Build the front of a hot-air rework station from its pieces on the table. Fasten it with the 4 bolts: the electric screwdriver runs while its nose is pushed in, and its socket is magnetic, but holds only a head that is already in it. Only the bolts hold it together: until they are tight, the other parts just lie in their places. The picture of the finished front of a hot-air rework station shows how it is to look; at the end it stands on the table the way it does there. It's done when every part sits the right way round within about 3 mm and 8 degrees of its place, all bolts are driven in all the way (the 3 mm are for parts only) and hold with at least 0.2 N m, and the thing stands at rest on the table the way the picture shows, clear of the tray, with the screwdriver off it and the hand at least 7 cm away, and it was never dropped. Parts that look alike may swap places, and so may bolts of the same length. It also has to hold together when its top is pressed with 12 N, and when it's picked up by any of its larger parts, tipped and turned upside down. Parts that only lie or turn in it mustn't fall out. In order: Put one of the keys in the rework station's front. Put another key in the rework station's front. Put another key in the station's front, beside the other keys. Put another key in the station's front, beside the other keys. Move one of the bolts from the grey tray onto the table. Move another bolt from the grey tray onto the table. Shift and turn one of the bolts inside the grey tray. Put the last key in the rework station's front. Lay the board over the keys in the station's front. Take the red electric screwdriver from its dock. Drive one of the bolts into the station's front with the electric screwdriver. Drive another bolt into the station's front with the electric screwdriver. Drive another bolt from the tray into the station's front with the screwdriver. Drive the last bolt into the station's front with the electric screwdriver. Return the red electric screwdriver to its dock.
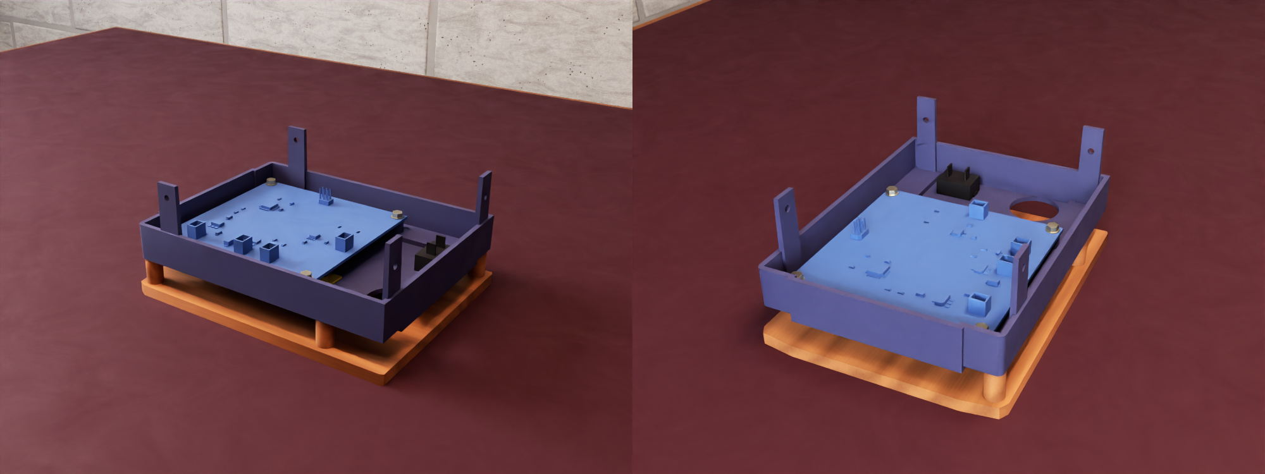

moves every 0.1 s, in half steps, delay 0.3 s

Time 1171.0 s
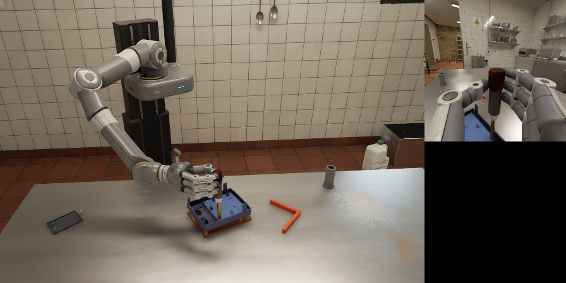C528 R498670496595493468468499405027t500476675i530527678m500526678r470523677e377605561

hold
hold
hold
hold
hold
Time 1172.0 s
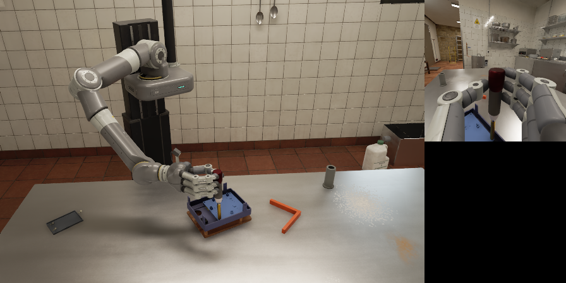C528 R498670496595493468468499405027t500476675i530527678m500526678r470523677e377605561

hold
hold
hold
hold
hold
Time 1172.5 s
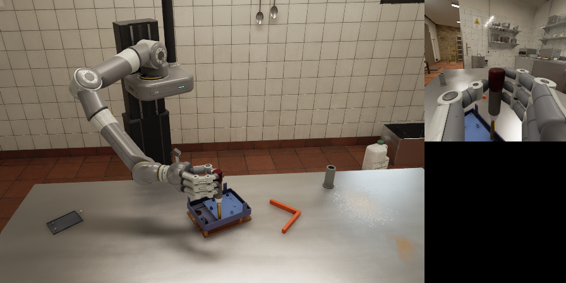C528 R498670496595493468468499405027t500476675i530527678m500526678r470523677e377605561

hold
hold
hold
hold
hold
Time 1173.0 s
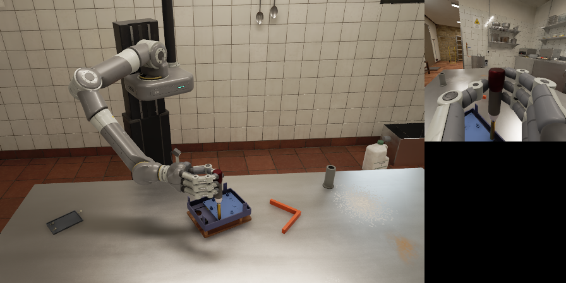C528 R498670496595493468468499405027t500476675i530527678m500526678r470523677e377605561

hold
hold
hold
hold
hold
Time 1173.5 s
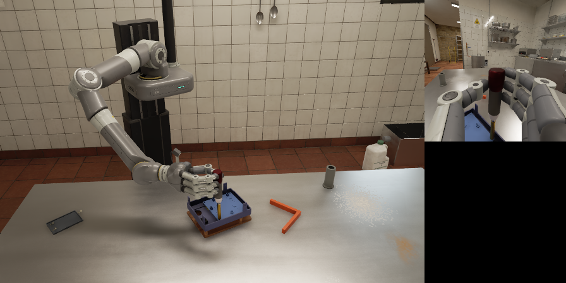C528 R498670496595493468468499405027t500476675i530527678m500526678r470523677e377605561

hold
hold
hold
hold
hold
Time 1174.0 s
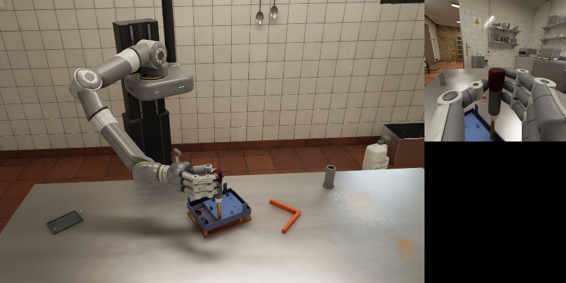C528 R498670496595493468468499405027t500476675i530527678m500526678r470523677e377605561

hold
hold
hold
hold
hold
